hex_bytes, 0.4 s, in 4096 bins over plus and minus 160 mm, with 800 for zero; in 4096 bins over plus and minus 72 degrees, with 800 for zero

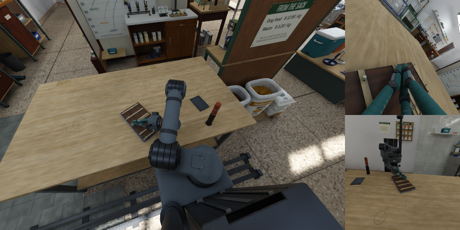R -267 701 416, -93 30 22, -29 -95 7, 5. Base. Camera 754, 0 83 56, 100 0 0

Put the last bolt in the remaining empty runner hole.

83A7CF859800800800FFF800800800
